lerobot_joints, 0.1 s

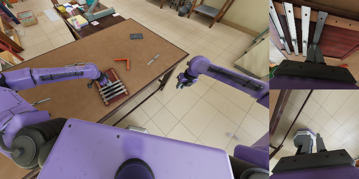R joints 100 56 71 109 -60 -93 -109, 479 -231 112, 0 0 -100, 16 -99 0, 19. L joints 114 74 41 120 -82 -52 10, 452 273 44, 23 -25 -94, 74 67 0, 7. Torso joints 709. Base. Camera 114 12 647, 47 9 -88, 19 -98 0
{"right_j1.pos": 100.0, "right_j2.pos": 56.2, "right_j3.pos": 71.2, "right_j4.pos": 109.3, "right_j5.pos": -60.2, "right_j6.pos": -93.4, "right_j7.pos": -109.1, "right_grip.pos": 20, "left_j1.pos": 114.4, "left_j2.pos": 73.6, "left_j3.pos": 41.3, "left_j4.pos": 119.7, "left_j5.pos": -81.7, "left_j6.pos": -52.1, "left_j7.pos": 9.8, "left_grip.pos": 7, "t1.pos": 709.0, "forward.pos": 0.0, "left.pos": 0.0, "turn_left.pos": 0.0}

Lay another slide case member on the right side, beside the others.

{"right_j1.pos": 100.0, "right_j2.pos": 56.1, "right_j3.pos": 71.2, "right_j4.pos": 109.2, "right_j5.pos": -60.2, "right_j6.pos": -93.4, "right_j7.pos": -109.1, "right_grip.pos": 20, "left_j1.pos": 114.4, "left_j2.pos": 73.3, "left_j3.pos": 41.3, "left_j4.pos": 119.5, "left_j5.pos": -81.6, "left_j6.pos": -52.2, "left_j7.pos": 9.9, "left_grip.pos": 0, "t1.pos": 709.0, "forward.pos": 0.0, "left.pos": 0.0, "turn_left.pos": 0.0}
